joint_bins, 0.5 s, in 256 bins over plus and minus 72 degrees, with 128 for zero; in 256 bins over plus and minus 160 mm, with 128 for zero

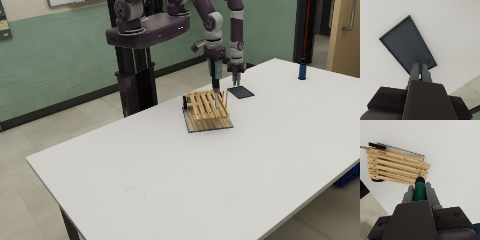R joints -2 45 12 90 3 33 -67, 507 -165 267, 1 2 -100, 92 -38 0, 31. L joints 14 60 41 78 61 1 -151, 373 262 44, 0 -1 -100, -97 -23 1, 10. Torso joints 863. Base. Camera 1249 -1344 794, -56 69 -47, 80 60 -8

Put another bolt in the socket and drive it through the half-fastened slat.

128 128 128 128 128 128 128 56 128 131 128 125 126 127 127 27 128 128 128 128
